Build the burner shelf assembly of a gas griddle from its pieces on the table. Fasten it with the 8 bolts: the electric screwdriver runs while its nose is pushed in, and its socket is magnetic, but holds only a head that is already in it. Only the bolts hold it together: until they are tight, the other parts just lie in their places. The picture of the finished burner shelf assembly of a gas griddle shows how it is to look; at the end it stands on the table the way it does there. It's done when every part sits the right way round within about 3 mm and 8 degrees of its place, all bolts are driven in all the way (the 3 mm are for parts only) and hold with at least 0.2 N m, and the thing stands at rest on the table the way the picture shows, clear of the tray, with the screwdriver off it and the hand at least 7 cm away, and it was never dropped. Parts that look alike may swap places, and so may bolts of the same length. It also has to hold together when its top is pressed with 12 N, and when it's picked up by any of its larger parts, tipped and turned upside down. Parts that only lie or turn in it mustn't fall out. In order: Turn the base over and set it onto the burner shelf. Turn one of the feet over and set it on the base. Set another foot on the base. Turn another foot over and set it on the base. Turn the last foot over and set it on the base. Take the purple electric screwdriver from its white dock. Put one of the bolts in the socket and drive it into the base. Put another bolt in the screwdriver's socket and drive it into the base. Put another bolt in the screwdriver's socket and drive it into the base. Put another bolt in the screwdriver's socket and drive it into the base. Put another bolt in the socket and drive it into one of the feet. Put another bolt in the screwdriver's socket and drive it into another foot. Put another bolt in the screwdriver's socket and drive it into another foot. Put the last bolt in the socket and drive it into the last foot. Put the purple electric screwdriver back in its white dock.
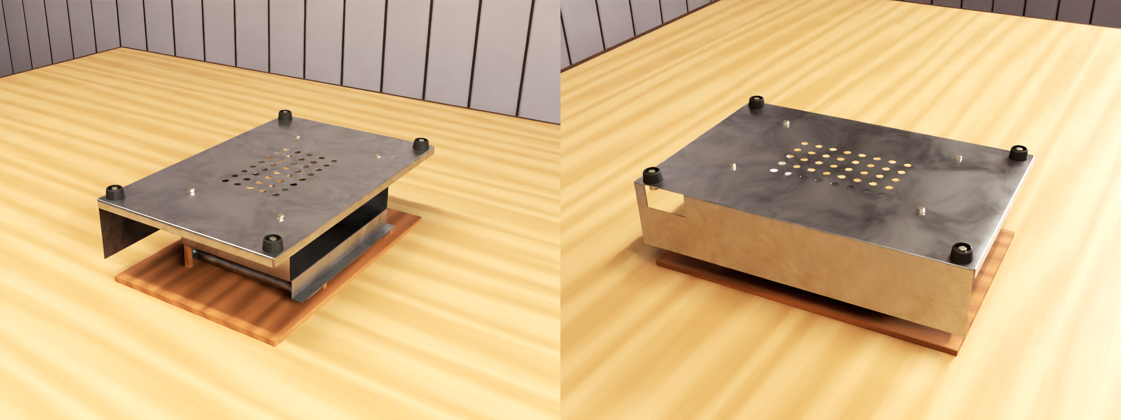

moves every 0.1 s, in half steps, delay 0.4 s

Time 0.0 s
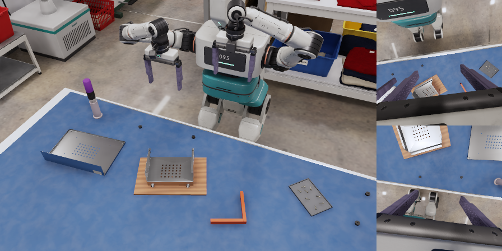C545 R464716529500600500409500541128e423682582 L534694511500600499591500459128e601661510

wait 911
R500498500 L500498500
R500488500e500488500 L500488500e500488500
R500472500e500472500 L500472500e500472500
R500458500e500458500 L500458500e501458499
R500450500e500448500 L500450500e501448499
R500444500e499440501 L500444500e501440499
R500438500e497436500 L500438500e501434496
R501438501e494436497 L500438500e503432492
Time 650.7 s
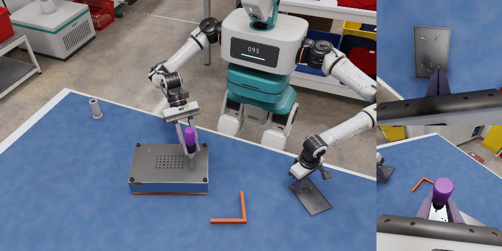C545 R494726441525571434406500465036e457717548 L596779436497600504418500443002e663693465

hold
hold
R501510501
hold
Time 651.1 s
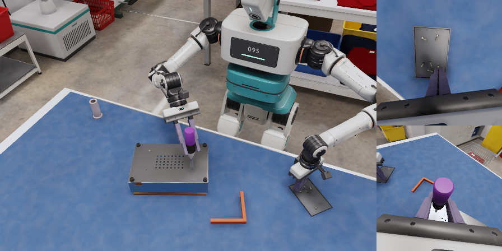C545 R494726441525571434406500465036e457717548 L596779436497600504418500443002e663693465

hold
hold
R500510500
hold
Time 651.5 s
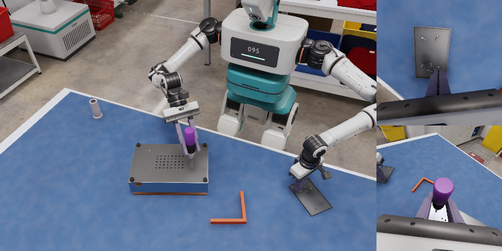C545 R494726441525571434406500465036e457717548 L596779436497600504418500443002e663693465

hold
hold
hold
hold
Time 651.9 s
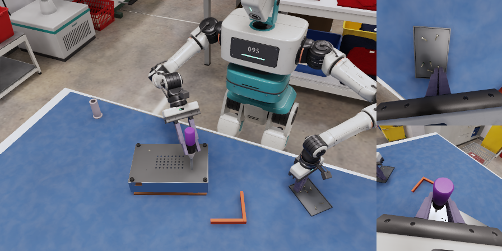C545 R494727441525571434406500465036e457717548 L596779436497600504418500443002e663693465

hold
hold
hold
hold
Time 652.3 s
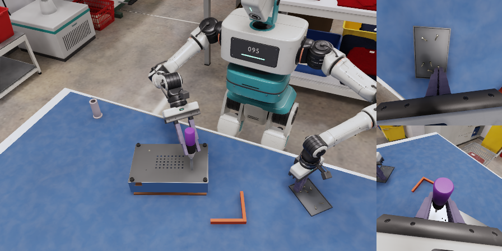C545 R494727441525571434406500465036e457717548 L596779436497600504418500443002e663693465

hold
hold
hold
hold
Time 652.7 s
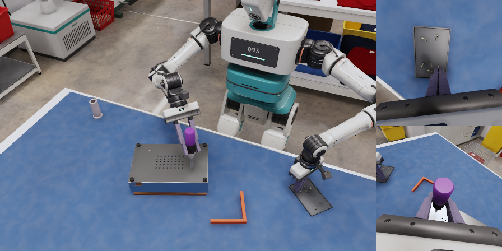C545 R494727441525571434406500465036e457717548 L596779436497600504418500443002e663693465

hold
hold
hold
hold
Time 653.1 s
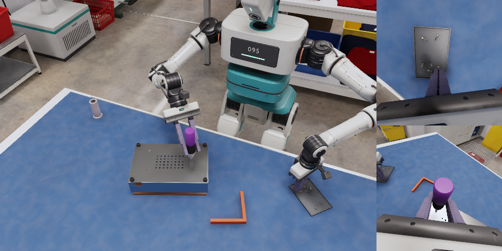C545 R494727441525571434406500465036e457717548 L596779436498600504418500443002e663693465

hold
hold
hold
hold
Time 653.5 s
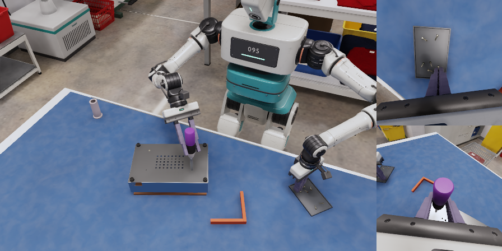C545 R494727441525571434406500465036e457717548 L596779436497600504418500443002e663693465

hold
hold
hold
hold
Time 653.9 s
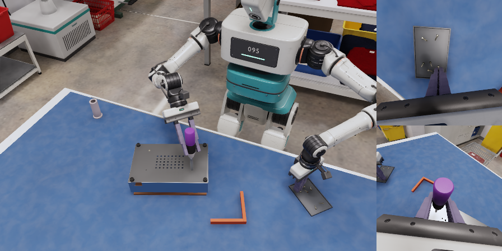C545 R494727441525571434406500465036e457717548 L596779436497600504418500443002e663693465

hold
hold
hold
hold
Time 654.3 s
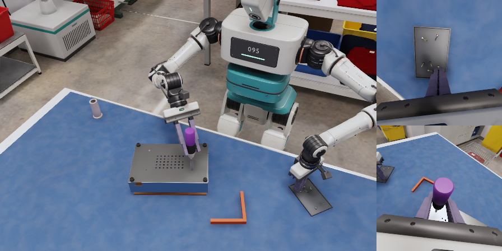C545 R494727441525571434406500465036e457717548 L596779436497600504418500443002e663693465

hold
hold
hold
hold
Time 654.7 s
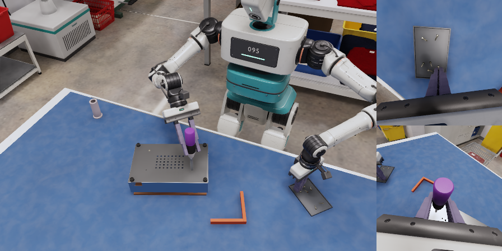C545 R494727441525571434406500465036e457717548 L596779436497600504418500443002e663693465

hold
hold
hold
hold
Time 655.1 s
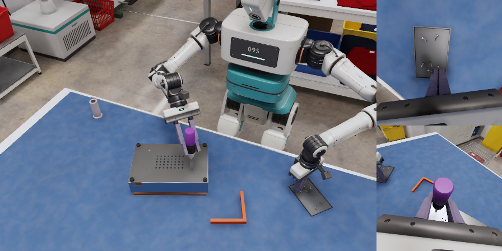C545 R494727441525571434406500465036e457717548 L596779436497600504418500443002e663693465

hold
R500508503 L500498500
R499510501 L500486500
L497470500499504501500
